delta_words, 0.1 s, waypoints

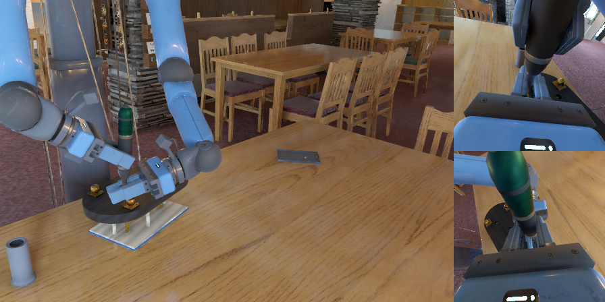R -205 350 795, 71 57 41, 47 5 -88, 30. L -229 434 787, -87 23 -44, -46 -5 88, 14. Base. Camera 573, 1 38 92, 100 -3 0

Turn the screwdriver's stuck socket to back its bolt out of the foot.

R right 2 down 1 away 2 tipnear 1 tipright 1 close 9 L right 3 up 1 away 2 tipnear 1 ccw 2 close 14 B500500500
